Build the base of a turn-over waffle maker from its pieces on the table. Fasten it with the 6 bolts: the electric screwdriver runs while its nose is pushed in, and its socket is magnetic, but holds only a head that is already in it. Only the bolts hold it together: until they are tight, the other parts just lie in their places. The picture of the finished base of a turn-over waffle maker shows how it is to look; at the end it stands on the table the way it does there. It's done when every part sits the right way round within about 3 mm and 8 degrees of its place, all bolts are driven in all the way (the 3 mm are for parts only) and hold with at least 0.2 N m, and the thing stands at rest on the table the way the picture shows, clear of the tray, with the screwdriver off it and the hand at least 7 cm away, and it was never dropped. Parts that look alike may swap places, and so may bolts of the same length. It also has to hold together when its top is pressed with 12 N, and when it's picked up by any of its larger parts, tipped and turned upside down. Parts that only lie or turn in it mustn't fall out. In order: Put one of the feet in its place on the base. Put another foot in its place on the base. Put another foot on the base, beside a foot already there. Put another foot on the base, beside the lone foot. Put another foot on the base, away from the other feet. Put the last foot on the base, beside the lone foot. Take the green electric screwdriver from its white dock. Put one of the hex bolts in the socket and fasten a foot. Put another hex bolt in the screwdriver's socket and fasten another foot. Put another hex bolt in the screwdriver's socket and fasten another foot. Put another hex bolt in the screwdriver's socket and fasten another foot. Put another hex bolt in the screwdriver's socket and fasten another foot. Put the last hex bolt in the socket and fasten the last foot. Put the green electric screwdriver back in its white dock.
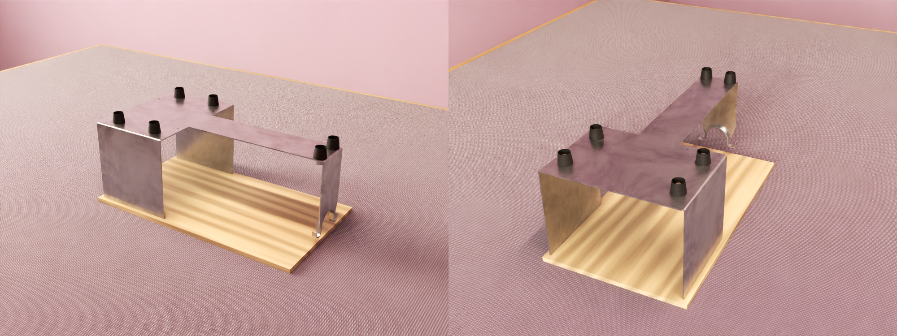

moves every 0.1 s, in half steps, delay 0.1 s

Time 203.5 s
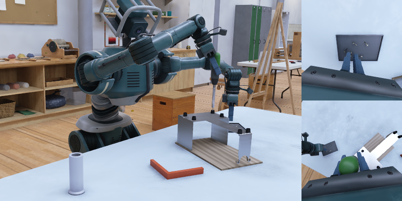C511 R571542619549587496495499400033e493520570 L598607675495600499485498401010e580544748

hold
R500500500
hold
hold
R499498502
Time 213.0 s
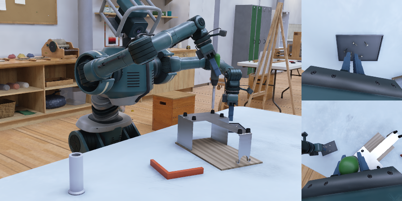C511 R571543619549587496495499400033e492520570 L598607675495600499485498401010e580544748

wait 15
R500498500
hold
R502498501
R501498503
hold
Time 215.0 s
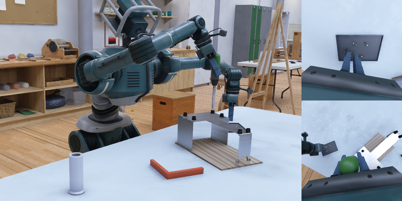C511 R571542619549587496495499400033e492520570 L598607675495600499485498401010e580544748

R497498501
R496500501
R496498499
R497498497
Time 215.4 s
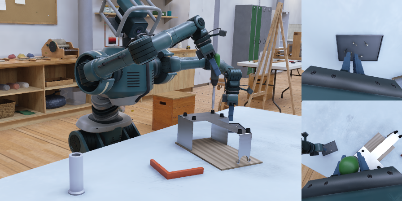C511 R571543620550587496495499400033e492520570 L598607675495600499485498401010e580544748

hold
R501500498
R501498498
R503498497
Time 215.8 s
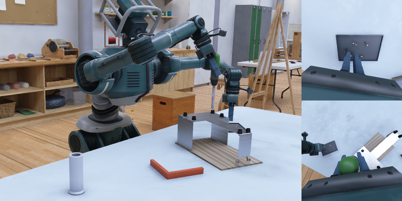C511 R570543619549587496495499400033e492520570 L597607675495600499485498401010e580544748

hold
R502500501
R501498503
R501498504
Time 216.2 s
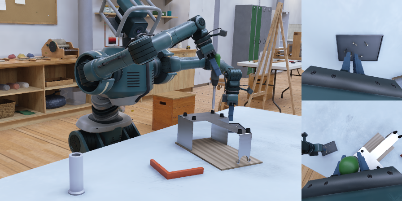C511 R571543619549587496495498400033e492520570 L597607675495600499485498401010e580544748

hold
hold
R498498499
hold
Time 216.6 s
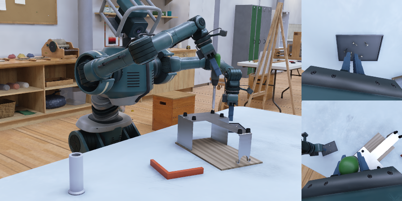C511 R571543619549587496495499400033e492520570 L598607675495600499485498401010e580544748

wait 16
R497498501
hold
R497498501
R497498501
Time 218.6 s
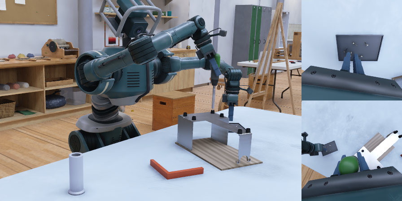C511 R571543619549587496495499400033e492520570 L598607675495600499485498401010e580544748

hold
R498498499
R499500497
R501500498
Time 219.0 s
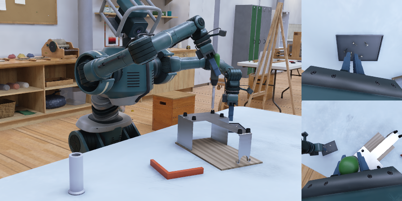C511 R570542619549587496495499400033e492520570 L598607675495600499485498401010e580544748

R503498499
hold
R502498501
R501498503
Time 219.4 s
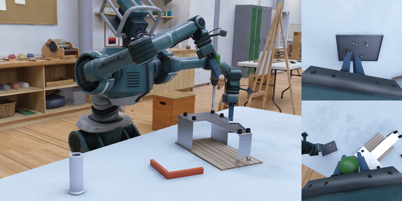C511 R571543619549587496495499400033e492520570 L598607675495600499485498401010e580544748

R501498503
R501498503
R499498504
R497500503
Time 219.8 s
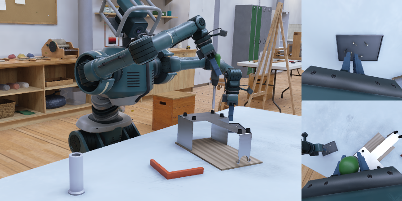C511 R571543619549587496495499400033e493520570 L598607675495600499485498401010e580544748

hold
R496498501
R496498499
R499498497
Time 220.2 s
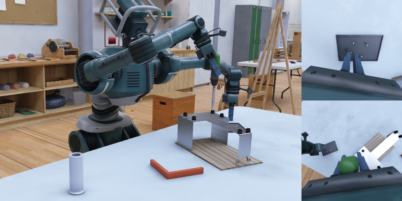C511 R570543620550587496495499400033e492520570 L598607675495600499485498401010e580544748

hold
hold
R500498500
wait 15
R501498498
hold
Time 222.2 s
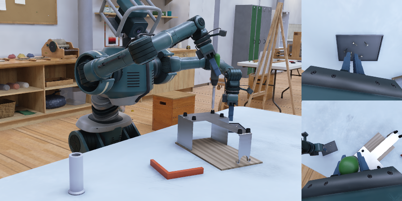C511 R571543619549587496495499400033e492520570 L598607675495600499485498401010e580544748

R501500496
hold
R502498501
hold
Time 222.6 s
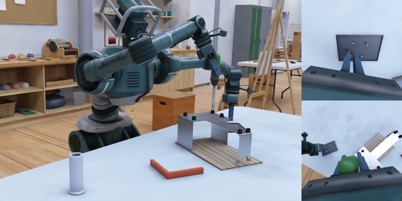C511 R571543619549587496495499400033e492520570 L597607675495600499485498401010e580544748

R501498503
hold
R499498504
hold
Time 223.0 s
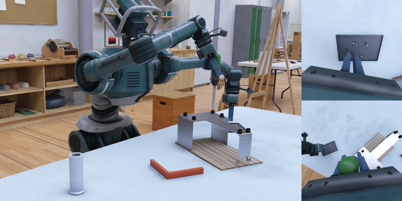C511 R571543619549587496494499400033e493520570 L597607675495600499485498401010e580544748

R497498503
R496498501
hold
R497500497
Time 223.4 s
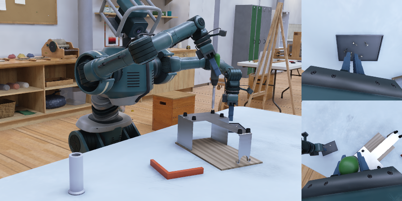C511 R571543620550587496495499400033e492520570 L598607675495600499485498401010e580544748

hold
R499498496
R501498496500500500500
hold
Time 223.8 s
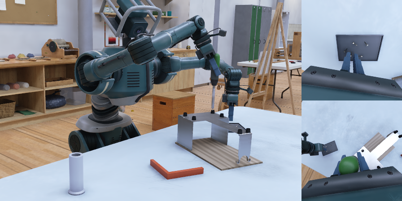C511 R570542619550587496495499400033e492520569 L597607675495600499485498401010e580544748

R501498503
hold
hold
hold
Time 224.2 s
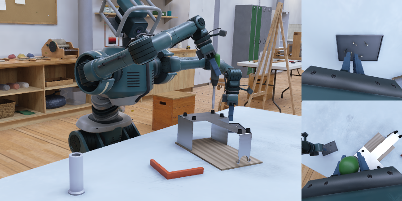C511 R571543619550587496495499400033e492520570 L598607675495600499485498401010e580544748

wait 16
R501498503
hold
R499500502
R497500501
R496500501
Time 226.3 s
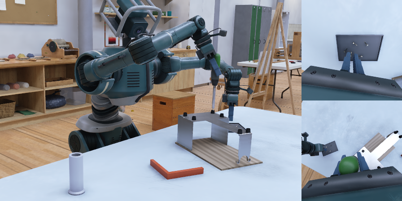C511 R571542620550587496495499400033e492520570 L598607675495600499485498401010e580544748

R496500499
hold
R499498497
R499498497
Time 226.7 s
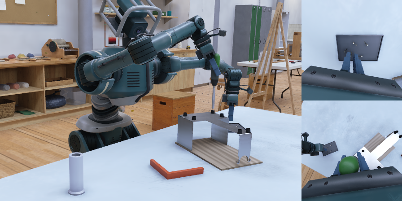C511 R571542619550586497495499400033e492520569 L598607675495600499485498401010e580544748

R499498496
R501498498
R503498499
hold
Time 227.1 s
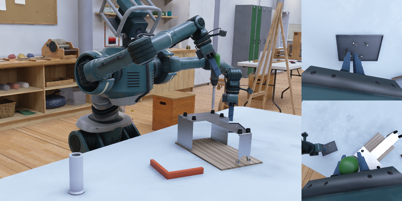C511 R571543619550587496495499400033e492520569 L597607675495600499485498401010e580544748

R502498501
R501498503
hold
R499498502
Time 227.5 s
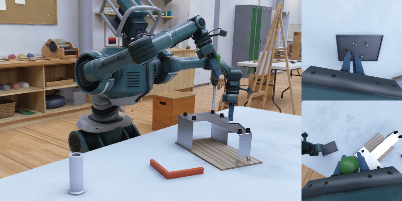C511 R571543619550587496495499400033e492520570 L598607675495600499485498401010e580544748

R497498501
hold
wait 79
R498500499
hold
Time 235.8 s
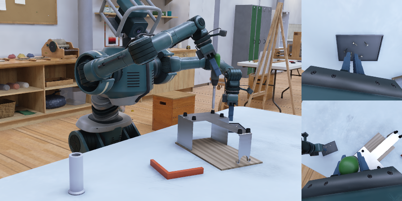C511 R571543619550587496495499400033e492520570 L598607675495600499485498401010e580544748

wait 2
R498498499
hold
R498500499
hold
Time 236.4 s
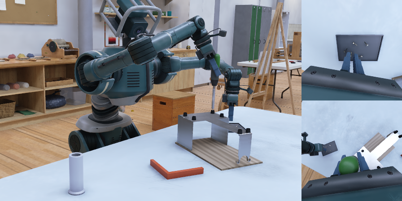C511 R571543619550587496495499400033e492520569 L598607675495600499485498401010e580544748

hold
R502498501
hold
hold
R499500502
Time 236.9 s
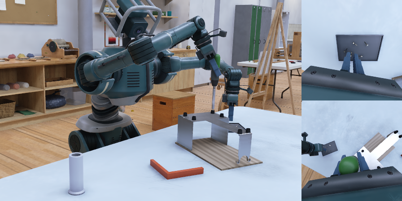C511 R571543619550587496495499400033e492520569 L598607675495600499485498401010e580544748

hold
hold
R497498501
hold
